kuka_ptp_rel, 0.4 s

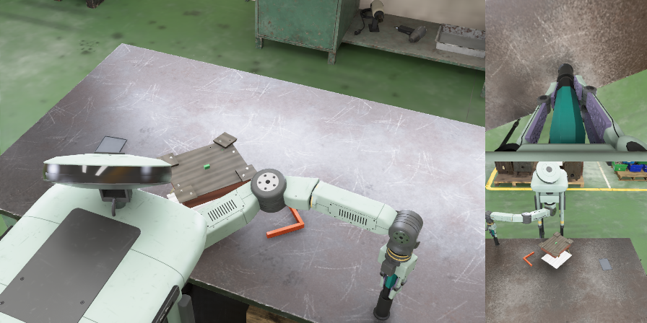R joints 32 105 94 66 75 92 -73, 488 -580 140, 0 -1 -100, -42 -91 1, 27. Torso joints 615. Base. Camera -470 -560 1448, 67 29 -69, 39 -92 -1

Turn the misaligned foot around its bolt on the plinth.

PTP_REL {A1 0.03, A2 -0.06, A3 0.04, A4 -0.06, A5 0.02, A6 -0.01, A7 0.03}
GRIP(43.9)
